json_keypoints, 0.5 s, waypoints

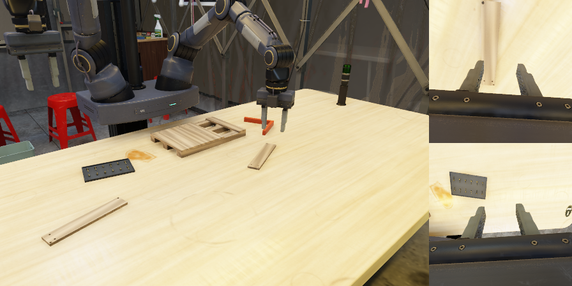R 404 -448 300, 0 0 -100, 1 -100 0, 48. L 637 156 111, -1 1 -100, 90 43 -1, 52. Base. Camera 1279 -614 477, -71 58 -40, 63 78 0
{"right": {"points": [403.8, -448.0, 420.1, 403.9, -414.5, 300.0, 404.3, -482.3, 300.3]}, "left": {"points": [638.2, 154.9, 231.0, 669.3, 171.2, 110.8, 604.9, 140.1, 111.2]}, "base": [0.0, 0.0, 0.000]}

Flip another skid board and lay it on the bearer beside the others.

{"right": {"points": [403.6, -446.7, 420.8, 403.6, -413.4, 300.6, 404.0, -481.2, 300.9]}, "left": {"points": [638.0, 156.2, 231.0, 669.1, 172.2, 110.8, 604.7, 141.1, 111.3]}, "base": [0.4, -56.0, 0.000]}
